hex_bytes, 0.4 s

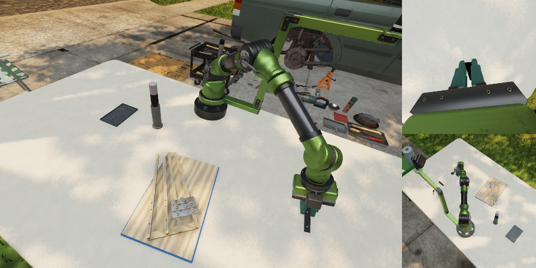R 358 501 227, 28 95 -12, 88 -31 -36, 15. Camera 562, 6 69 72, 100 -8 0

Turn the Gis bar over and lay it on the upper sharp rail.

68648366D80C78E971DE2
